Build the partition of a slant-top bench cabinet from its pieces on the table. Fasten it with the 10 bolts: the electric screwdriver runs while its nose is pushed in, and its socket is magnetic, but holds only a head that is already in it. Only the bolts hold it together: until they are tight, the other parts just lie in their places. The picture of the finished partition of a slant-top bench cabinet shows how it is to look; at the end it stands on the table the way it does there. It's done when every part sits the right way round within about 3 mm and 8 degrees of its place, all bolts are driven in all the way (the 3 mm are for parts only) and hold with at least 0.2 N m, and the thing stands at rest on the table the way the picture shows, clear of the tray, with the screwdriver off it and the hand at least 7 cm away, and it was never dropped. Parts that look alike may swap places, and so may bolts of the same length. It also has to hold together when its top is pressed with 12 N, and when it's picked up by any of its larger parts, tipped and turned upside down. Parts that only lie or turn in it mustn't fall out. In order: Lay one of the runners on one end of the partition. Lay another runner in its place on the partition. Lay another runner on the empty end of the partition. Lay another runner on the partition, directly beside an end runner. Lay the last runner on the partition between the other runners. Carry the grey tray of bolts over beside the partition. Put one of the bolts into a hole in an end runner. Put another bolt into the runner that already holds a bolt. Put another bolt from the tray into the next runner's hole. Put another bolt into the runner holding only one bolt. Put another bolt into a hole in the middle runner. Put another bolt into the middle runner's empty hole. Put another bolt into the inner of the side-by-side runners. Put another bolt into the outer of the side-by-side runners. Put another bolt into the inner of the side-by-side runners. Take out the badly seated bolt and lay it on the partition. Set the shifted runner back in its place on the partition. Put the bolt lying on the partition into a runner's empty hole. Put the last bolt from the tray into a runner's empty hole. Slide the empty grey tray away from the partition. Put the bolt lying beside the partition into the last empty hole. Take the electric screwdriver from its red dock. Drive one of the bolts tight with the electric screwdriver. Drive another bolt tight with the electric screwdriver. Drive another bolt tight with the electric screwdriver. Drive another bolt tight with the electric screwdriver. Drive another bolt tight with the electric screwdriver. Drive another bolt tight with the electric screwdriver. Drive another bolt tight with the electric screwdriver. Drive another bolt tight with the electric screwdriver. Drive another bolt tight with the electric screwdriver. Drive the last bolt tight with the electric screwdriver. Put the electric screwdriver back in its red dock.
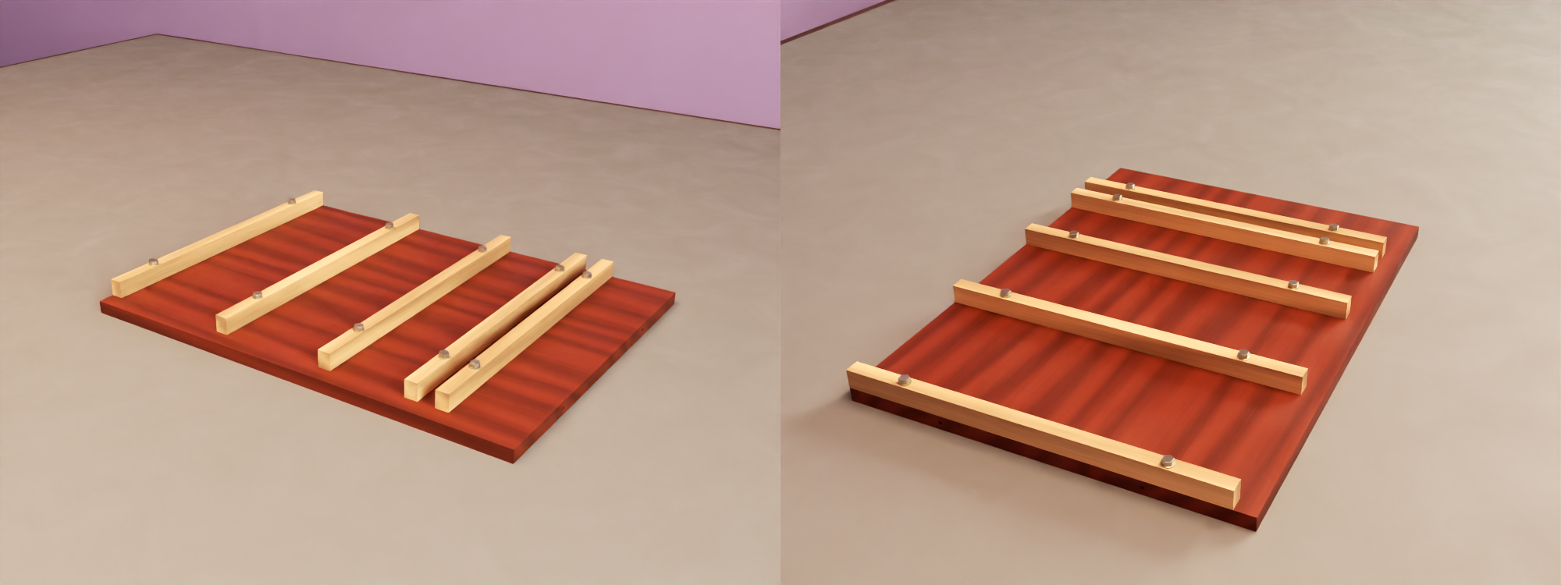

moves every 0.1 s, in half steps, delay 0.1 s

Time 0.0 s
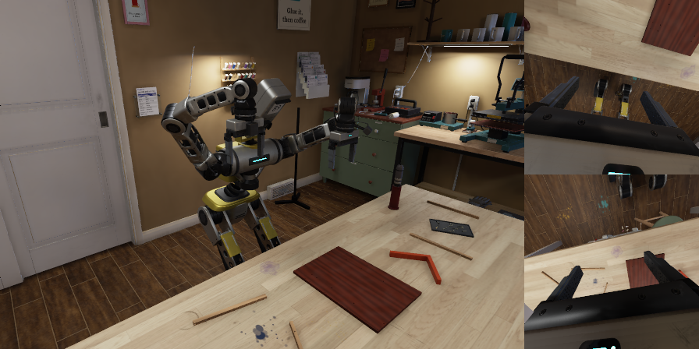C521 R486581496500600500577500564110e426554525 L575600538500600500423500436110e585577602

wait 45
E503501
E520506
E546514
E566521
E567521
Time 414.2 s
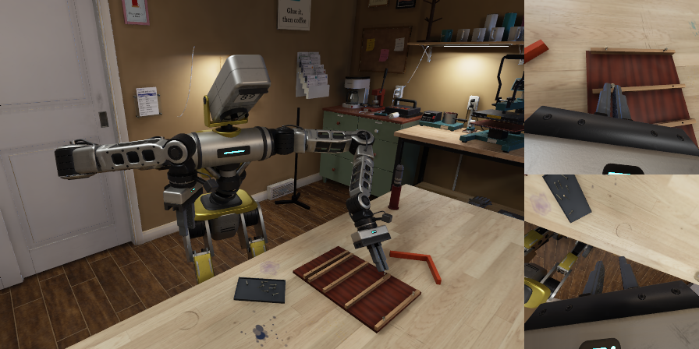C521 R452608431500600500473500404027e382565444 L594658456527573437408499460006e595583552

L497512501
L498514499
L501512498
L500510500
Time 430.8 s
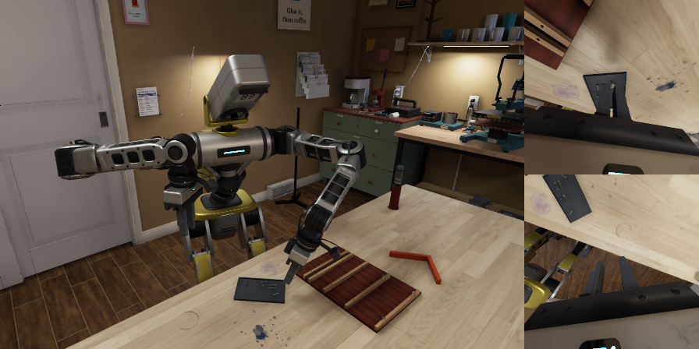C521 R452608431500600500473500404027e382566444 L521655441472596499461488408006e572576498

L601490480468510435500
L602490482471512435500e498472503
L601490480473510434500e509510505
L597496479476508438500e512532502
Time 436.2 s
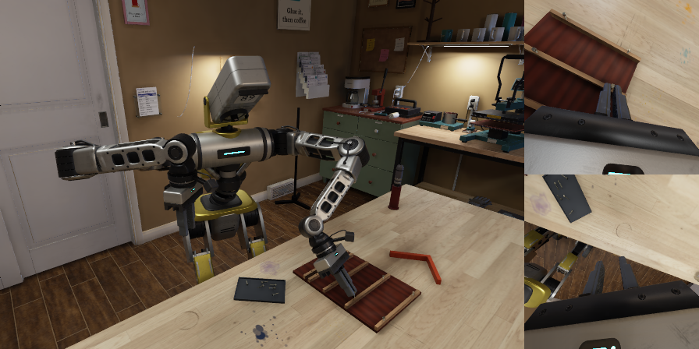C521 R452608431500600500473500404027e382566444 L564660433552573456440494420006e574577501

L500508500
L501508498
L500506500
hold
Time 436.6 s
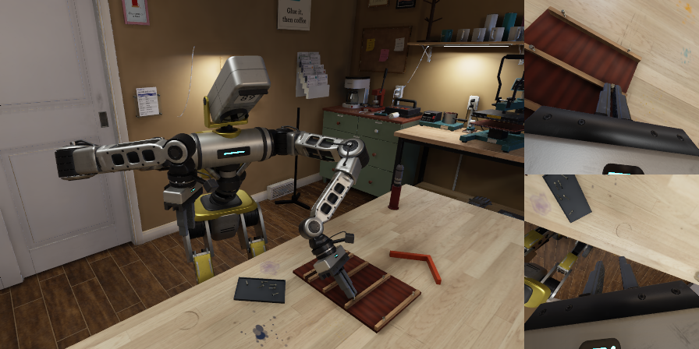C521 R452608431500600500473500404027e382566444 L564661432552573455440494420006e574578501

L500506500
hold
hold
hold
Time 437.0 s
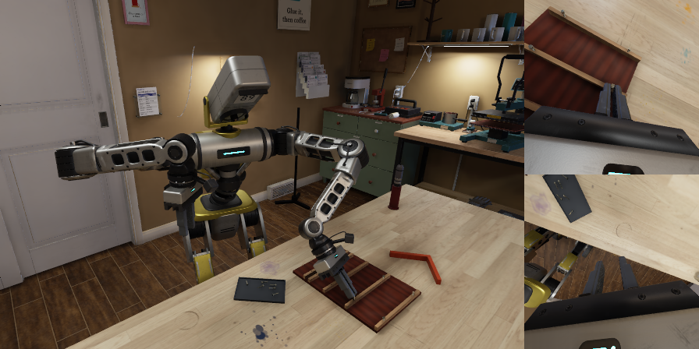C521 R452608431500600500473500404027e382566444 L564661432552573455440494420006e574578501

hold
hold
hold
L499502502
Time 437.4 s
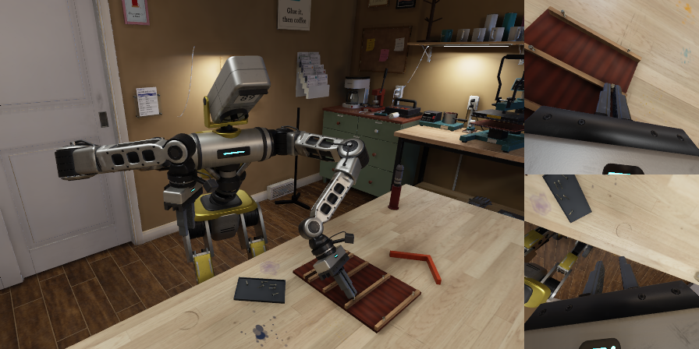C521 R452608431500600500473500404027e382566444 L564661432552573455440494420006e574578501

L497498501
L498496499
hold
L500500500
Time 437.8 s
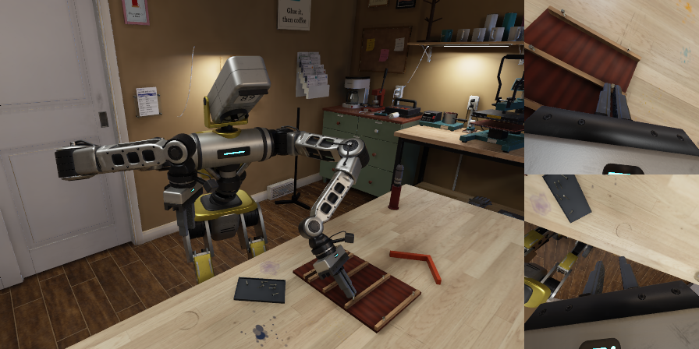C521 R452608431500600500473500404027e382566444 L564660432552573456440494420006e574578501

L500504500
L500506500
L498506499
hold
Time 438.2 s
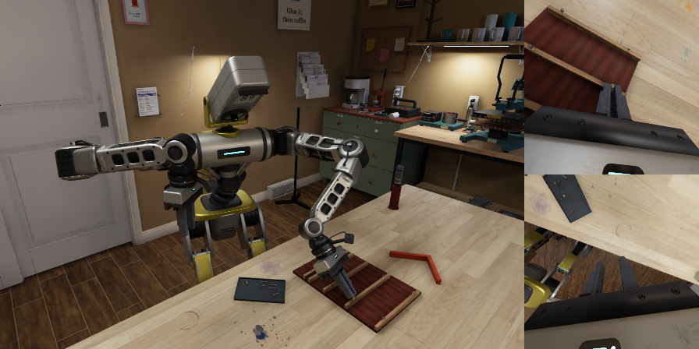C521 R452608431500600500473500404027e382566444 L564661432552573456440494420006e573578500

L500502500
hold
hold
hold
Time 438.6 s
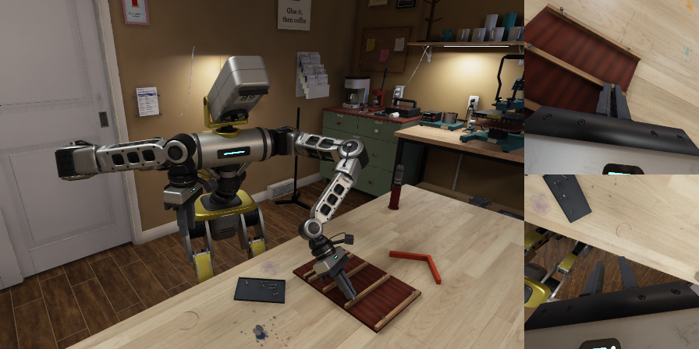C521 R452608431500600500473500404027e382566444 L564661432552573456440494420006e573578500

L500500500499500502515
L500500500499500502505
L500500500500500500500
hold
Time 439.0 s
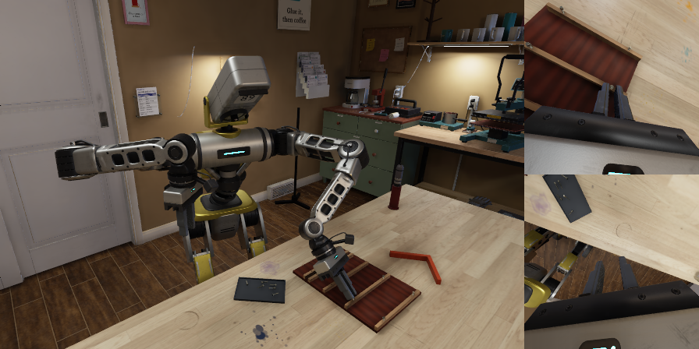C521 R452608431500600500473500404027e382566444 L564661432551573455440493420011e574578501

hold
hold
hold
hold
